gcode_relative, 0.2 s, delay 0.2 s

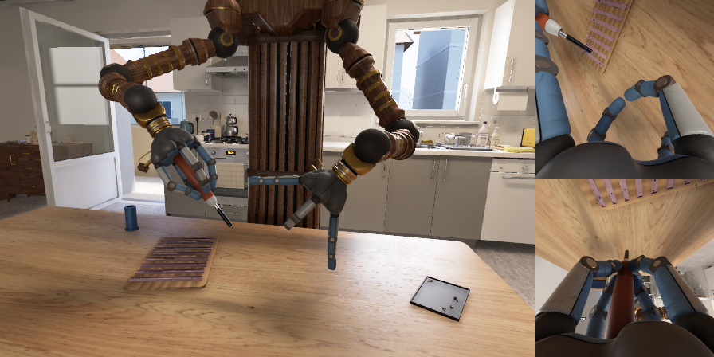R 654 -90 222, 4 61 -80, -72 57 40, 22, tips 0 -20 179, 21 -1 178, 1 21 177, -21 1 177. L 641 132 138, 6 -68 -73, -99 5 -13, 5, tips 0 13 162, 145 0 158, 0 -12 162, -144 0 159. Base. Camera 1362 241 408, -96 -21 -20, -22 98 1

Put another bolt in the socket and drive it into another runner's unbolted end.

T1 G91 G1 X7.7 Y-1.0 Z-10.2 A-7.0 B-0.6 C1.9 S6.8
T2 G91 G1 X4.2 Y42.4 Z-11.6 A4.7 B-2.1 C-3.9 S5.5
